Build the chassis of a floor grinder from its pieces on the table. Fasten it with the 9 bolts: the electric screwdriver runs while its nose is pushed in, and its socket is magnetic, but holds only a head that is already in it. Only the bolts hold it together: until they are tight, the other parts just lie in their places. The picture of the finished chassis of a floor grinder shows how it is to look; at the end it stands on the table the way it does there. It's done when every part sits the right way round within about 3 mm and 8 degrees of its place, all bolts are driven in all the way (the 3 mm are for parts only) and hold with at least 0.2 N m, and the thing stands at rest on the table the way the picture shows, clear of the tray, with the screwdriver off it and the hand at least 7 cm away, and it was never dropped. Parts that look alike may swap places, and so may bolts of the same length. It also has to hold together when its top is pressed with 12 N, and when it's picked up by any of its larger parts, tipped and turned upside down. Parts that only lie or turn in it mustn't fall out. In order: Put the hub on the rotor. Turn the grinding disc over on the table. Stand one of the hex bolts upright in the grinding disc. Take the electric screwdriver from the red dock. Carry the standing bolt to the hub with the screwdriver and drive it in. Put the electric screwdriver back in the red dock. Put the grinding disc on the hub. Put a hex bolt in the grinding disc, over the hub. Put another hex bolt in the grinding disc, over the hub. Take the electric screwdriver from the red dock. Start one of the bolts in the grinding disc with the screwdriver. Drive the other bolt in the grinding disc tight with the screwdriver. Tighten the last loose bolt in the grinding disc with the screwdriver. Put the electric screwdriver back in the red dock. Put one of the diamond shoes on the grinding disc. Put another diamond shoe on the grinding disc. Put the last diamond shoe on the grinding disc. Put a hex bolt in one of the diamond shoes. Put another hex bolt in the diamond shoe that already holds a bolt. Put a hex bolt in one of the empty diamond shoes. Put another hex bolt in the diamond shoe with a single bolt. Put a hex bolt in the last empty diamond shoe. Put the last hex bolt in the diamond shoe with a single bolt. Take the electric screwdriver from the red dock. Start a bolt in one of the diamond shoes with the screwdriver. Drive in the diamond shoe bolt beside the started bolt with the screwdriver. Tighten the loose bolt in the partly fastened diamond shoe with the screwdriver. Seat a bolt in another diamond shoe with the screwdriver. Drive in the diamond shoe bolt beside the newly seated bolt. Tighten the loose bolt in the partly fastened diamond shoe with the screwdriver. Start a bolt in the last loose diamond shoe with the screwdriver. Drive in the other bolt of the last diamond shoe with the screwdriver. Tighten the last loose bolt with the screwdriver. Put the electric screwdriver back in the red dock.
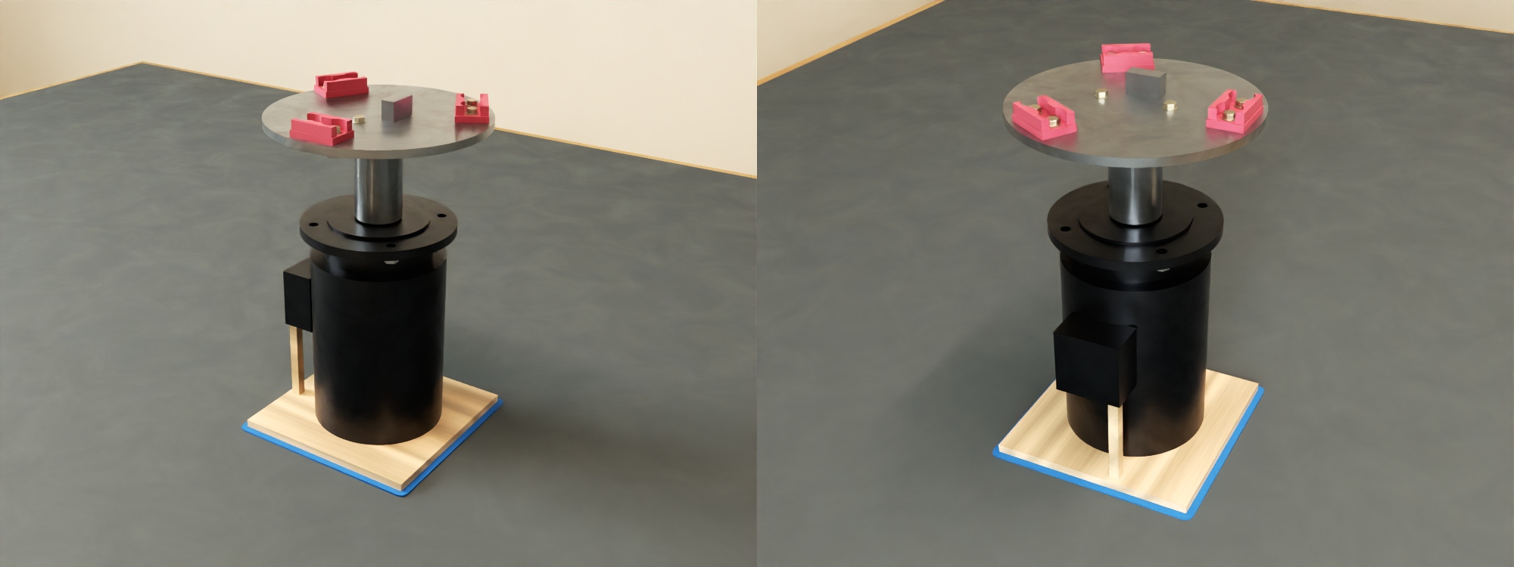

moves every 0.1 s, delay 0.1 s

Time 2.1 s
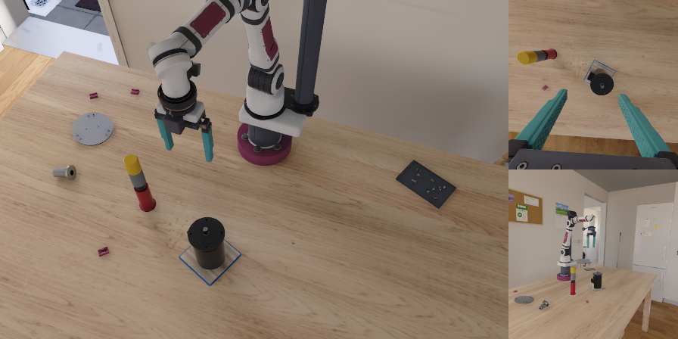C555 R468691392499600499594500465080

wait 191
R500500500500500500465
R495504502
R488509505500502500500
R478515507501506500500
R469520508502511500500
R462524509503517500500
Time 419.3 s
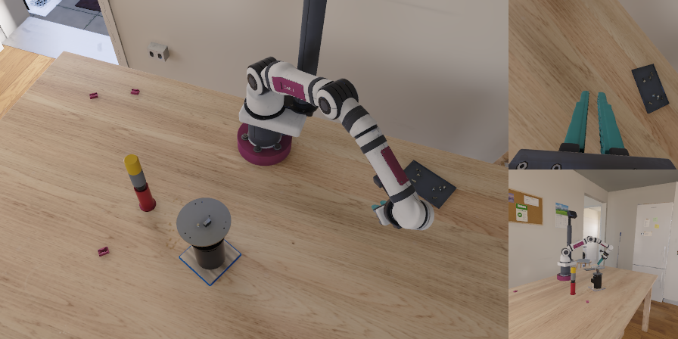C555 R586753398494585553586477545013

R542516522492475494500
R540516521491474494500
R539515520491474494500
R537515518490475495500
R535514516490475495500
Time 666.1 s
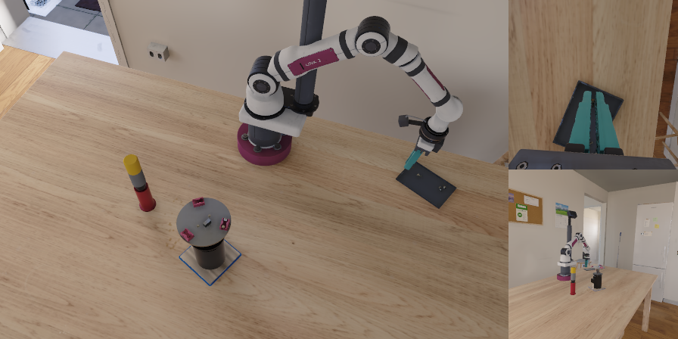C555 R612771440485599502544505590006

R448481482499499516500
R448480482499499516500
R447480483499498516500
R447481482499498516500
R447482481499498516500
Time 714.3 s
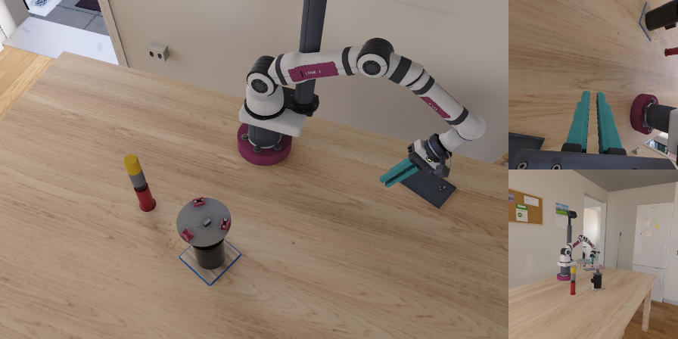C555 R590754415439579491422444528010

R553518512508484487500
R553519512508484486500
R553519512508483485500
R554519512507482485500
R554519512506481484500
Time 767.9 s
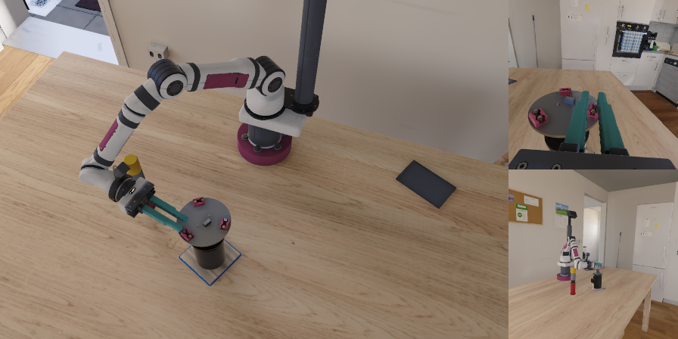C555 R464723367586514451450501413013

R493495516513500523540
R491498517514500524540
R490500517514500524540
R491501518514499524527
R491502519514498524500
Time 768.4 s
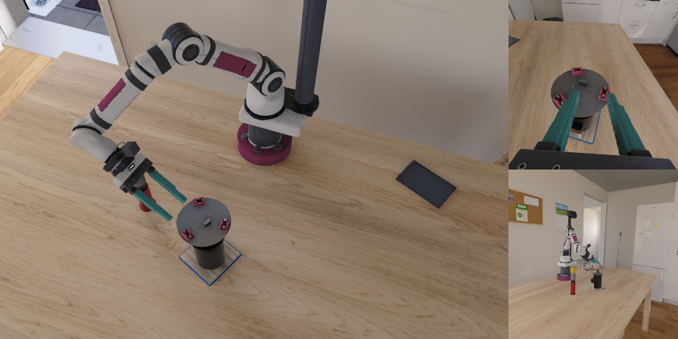C555 R460721376571558459450500413050

R491504519514497525500
R491506520514497525500
R490508521514496524500
R489509522514496524500
R488511523514496524500
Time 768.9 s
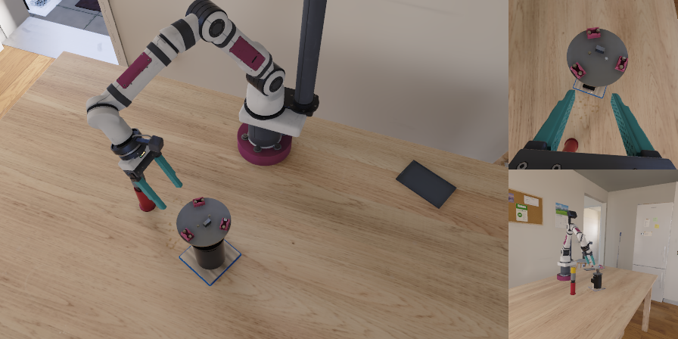C555 R454725387539590480454500411056

R487513524514496524500
R485514525514495524500
R485514526513494524500
R484515526512493524500
R483516525511491525500
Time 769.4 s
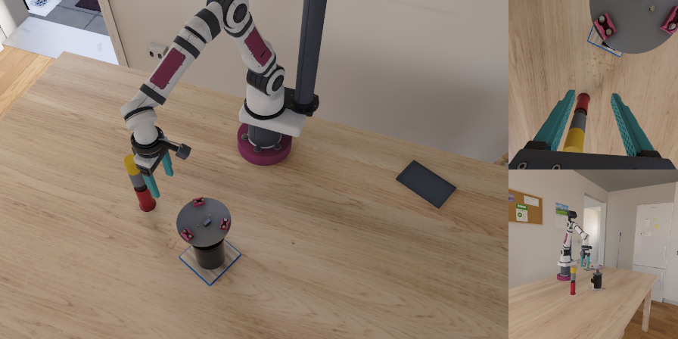C555 R445733401492600505462502407056

R482516524510491525500
R482515524508491523500
R482514521506492520500
R482514516503493515500
R484514511501495510500
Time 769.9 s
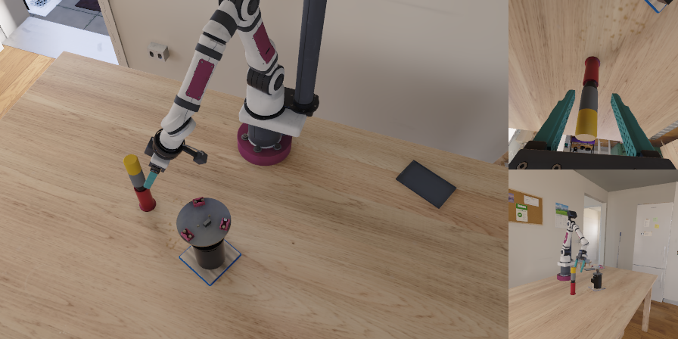C555 R435739411456589512475501403056

R487512508
R490508505
hold
R498501501
hold
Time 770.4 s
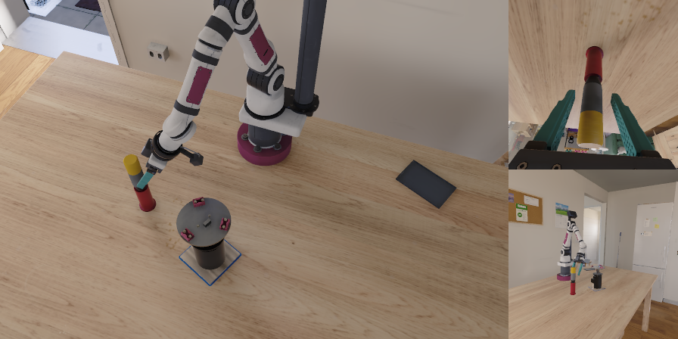C555 R430743414451586511478500402056

hold
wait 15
R496502501
R490506502
R486508503
R486508503
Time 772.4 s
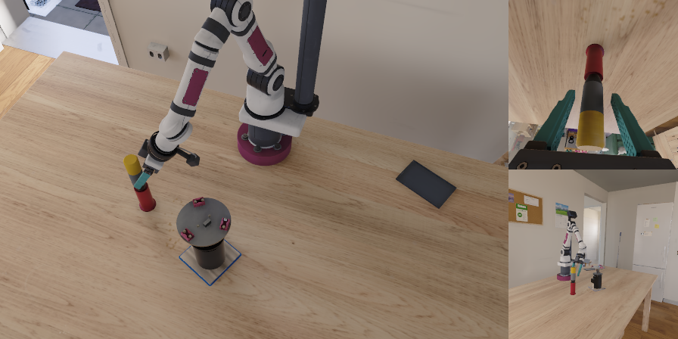C555 R426746415451586511478500402056

R487507503
R488507503
R491505502
R495503501
R497501501
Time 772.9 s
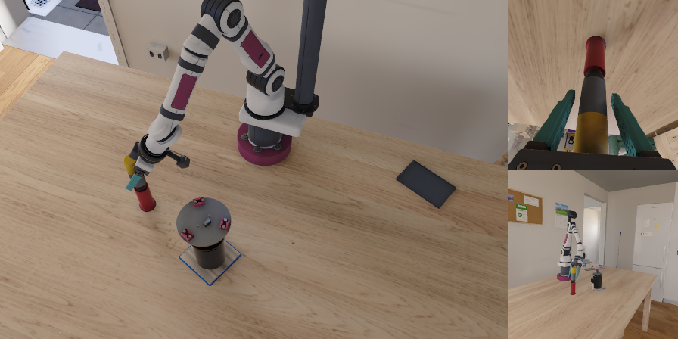C555 R421749416451586511478500402056

hold
hold
R500500500500500500460
R500500500500500500460
R500500500500500500460
R501500500500500500460
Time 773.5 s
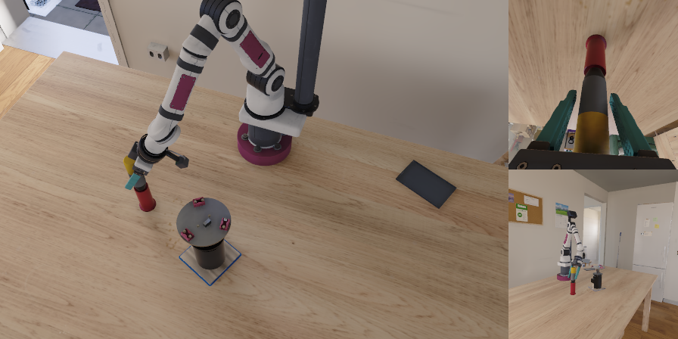C555 R421749416451586511478500402038

R501500500500500500490
R500500500500500500490
R500500500500500500490
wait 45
R500498500
R500495500
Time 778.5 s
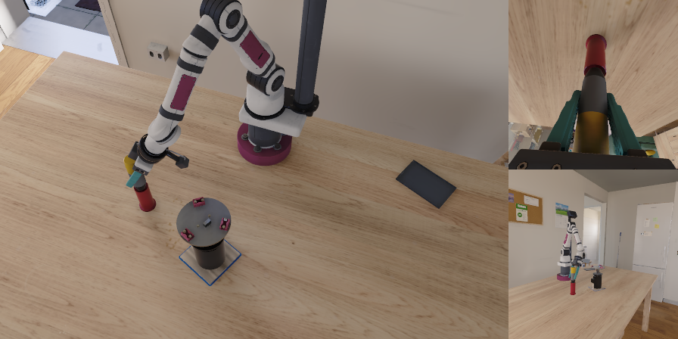C555 R421749416450586511478500402037

R500487500
R500479500
R500466500
R500455500
R500448499
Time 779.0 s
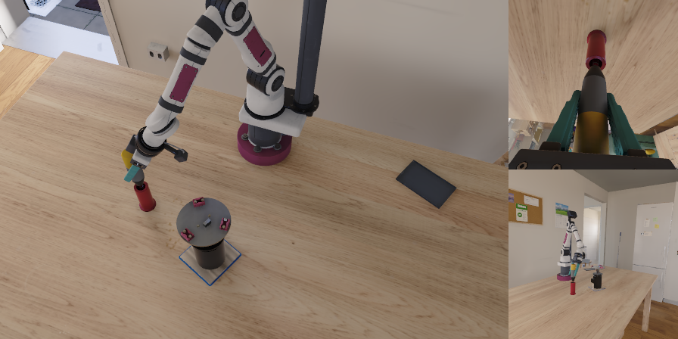C555 R421738416450586511478500402037

R501449497501498500500
R510456490502489499500
R522464482502479498500
R528470477502474498500
R530473475502472498500
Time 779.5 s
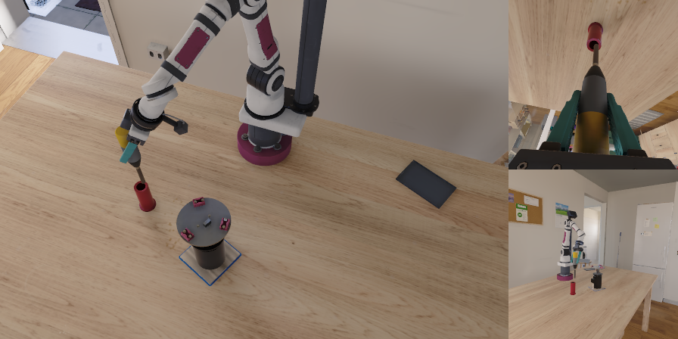C555 R425716412451587505494502400037

R530475475501472498500
R530476475501472498500
R531477475501471499500
R531478475500471500500
R531479476500471501500
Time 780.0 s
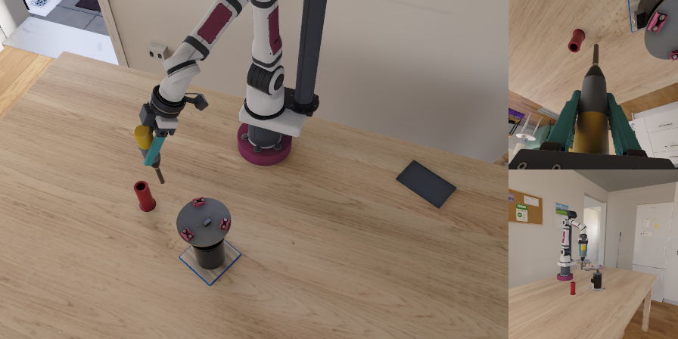C555 R443703398457588481548504412037

R531479477500472502500
R531480477499473501500
R530483477498474500500
R527490478496478499500
R523497481495483498500
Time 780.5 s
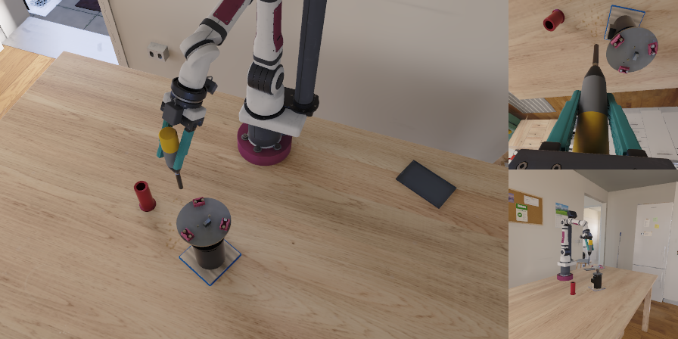C555 R459693386469587462583504444037

R514506488497490498500
R506511495
R501508499
R500502501
hold
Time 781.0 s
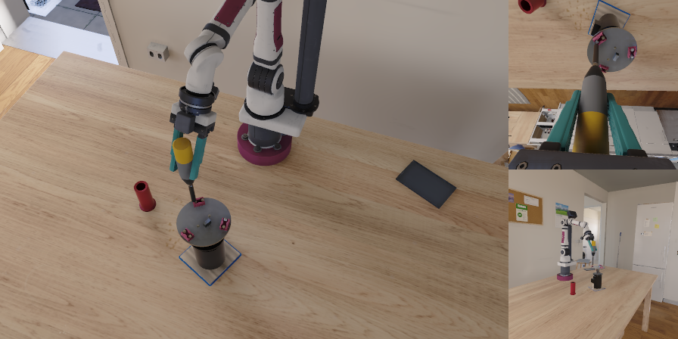C555 R465696381476586455589501454037

hold
hold
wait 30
R501501501
R503503502
R503503503
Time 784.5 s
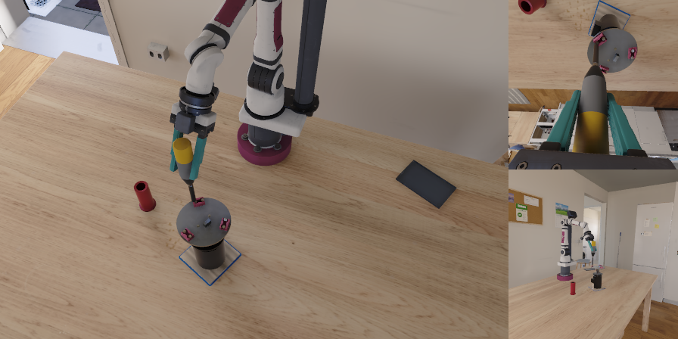C555 R465697382476586455589501454037

R501502502
R500502500
R500502500
R500501500
hold
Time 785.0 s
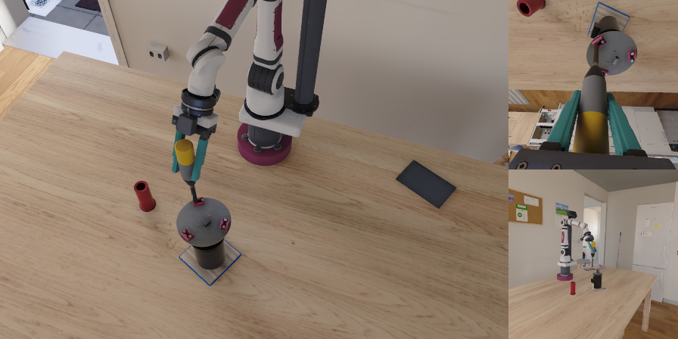C555 R465699382476586455589501454037

R500499499
R500500499
hold
R500500500
R500500500
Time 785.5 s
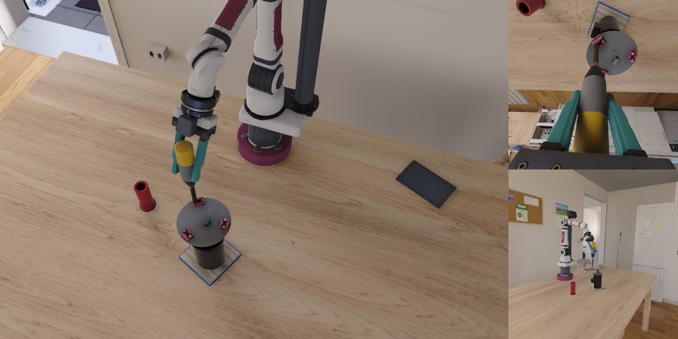C555 R465699382476586455589501454037

R500501500
hold
R500502500
R500503500
hold
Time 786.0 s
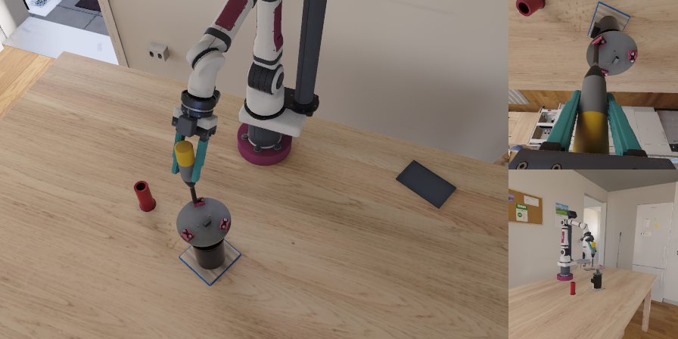C555 R465699382476586455589501454037

hold
hold
R500501500
R500500500
hold
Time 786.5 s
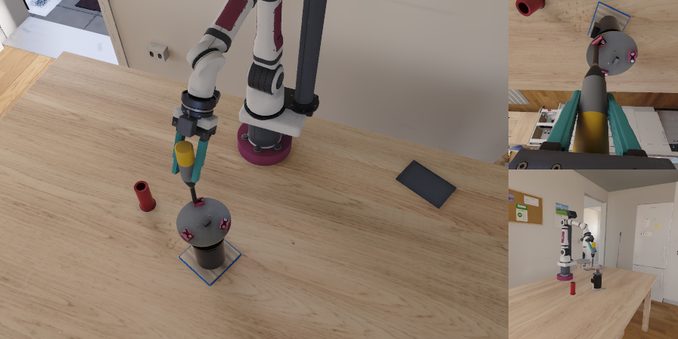C555 R465699382476586455589501454037

hold
hold
hold
hold
hold
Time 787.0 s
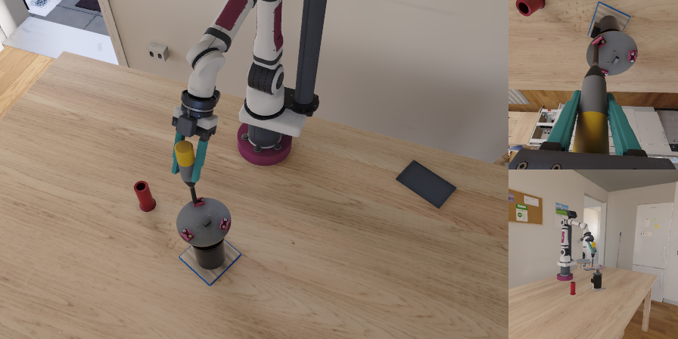C555 R465699382476586455589501454037

hold
hold
hold
hold
hold
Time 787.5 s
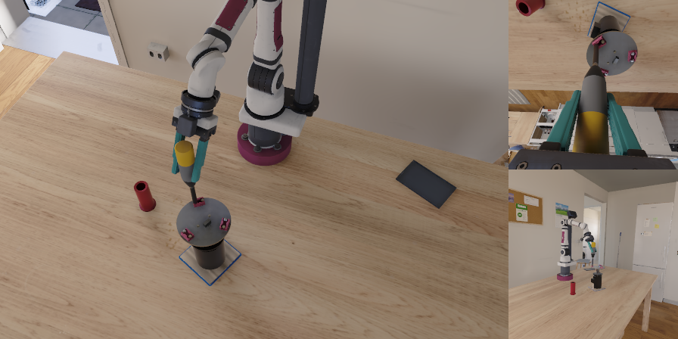C555 R465699382476586455589501454037

hold
hold
hold
hold
hold
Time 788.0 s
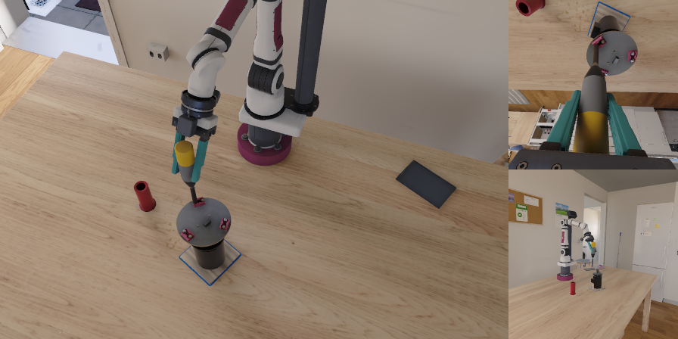C555 R465699382476586455589501454037

hold
hold
hold
hold
hold
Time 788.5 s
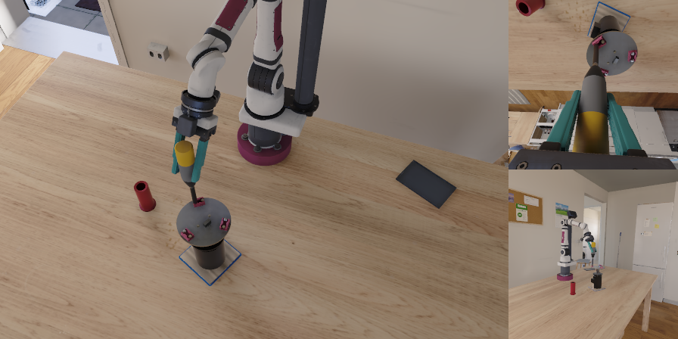C555 R465699382476586455589501454037

hold
R500502500
R500504500
R500504500
hold
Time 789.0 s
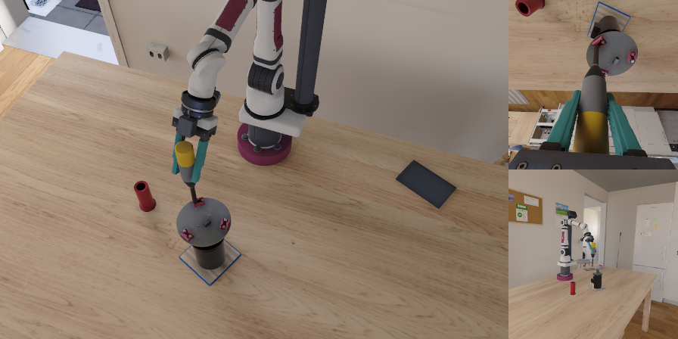C555 R465700382476586455589501454037

hold
hold
hold
hold
hold
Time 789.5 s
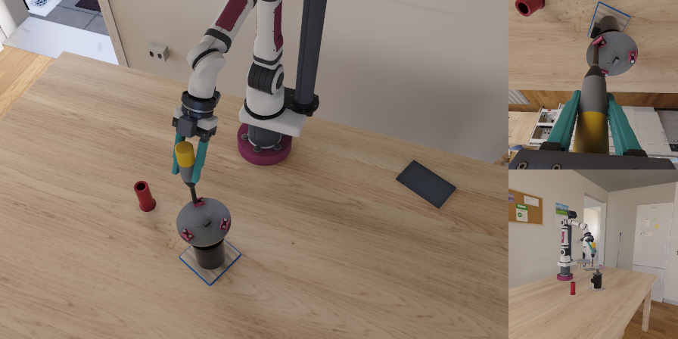C555 R465700382476586455589501454037

hold
hold
hold
hold
hold
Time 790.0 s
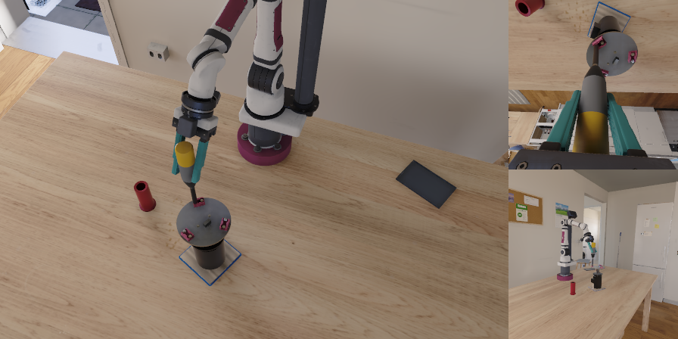C555 R465700382476586455589501454037

R500501500
R500499500
hold
hold
hold
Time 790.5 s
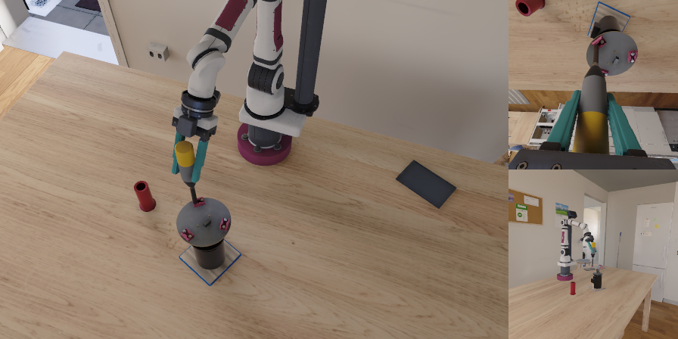C555 R465699382476586455589501454037

hold
hold
hold
hold
hold
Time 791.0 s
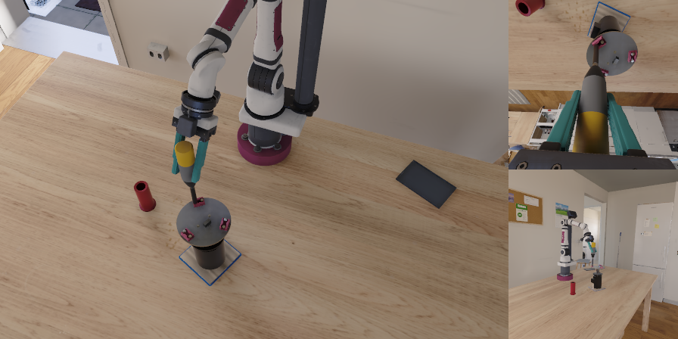C555 R465699382476586455589501454037

hold
hold
hold
hold
hold
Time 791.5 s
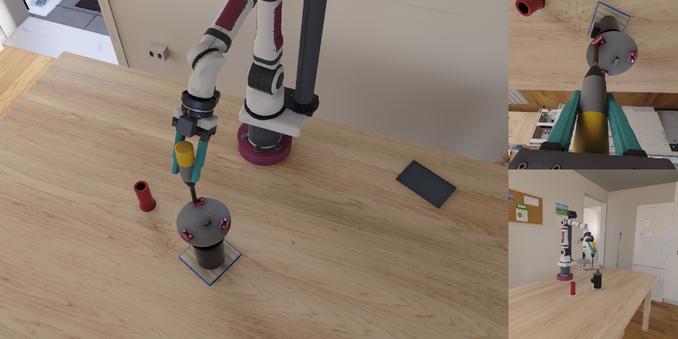C555 R465699382476586455589501454037

hold
hold
hold
hold
hold
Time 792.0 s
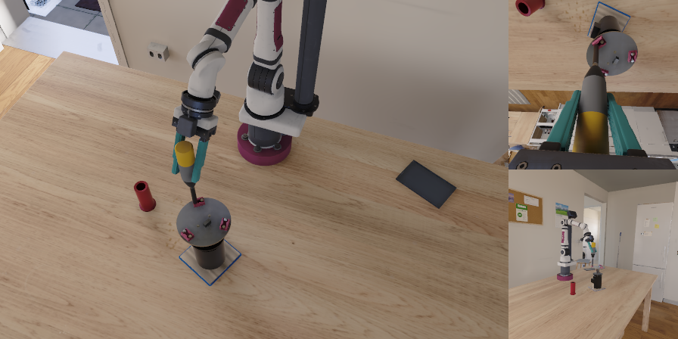C555 R465700382476586455589501454037

hold
hold
hold
hold
hold
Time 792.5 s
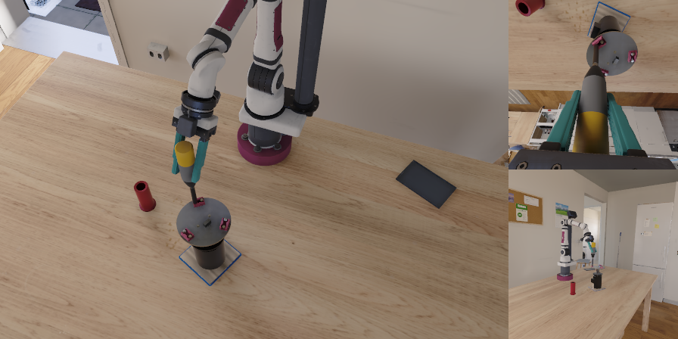C555 R465699382476586455589501454037

hold
hold
hold
hold
hold
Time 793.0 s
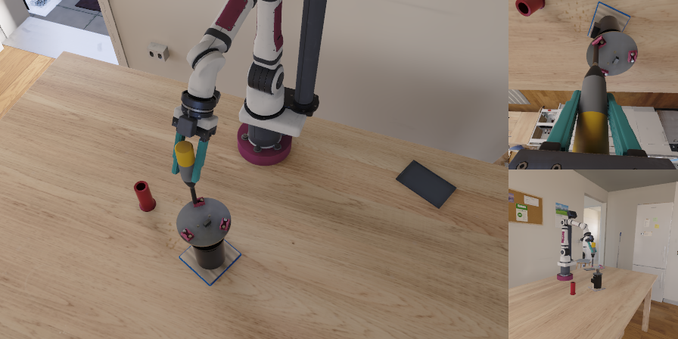C555 R465700382476586455589501454037

hold
hold
hold
hold
hold
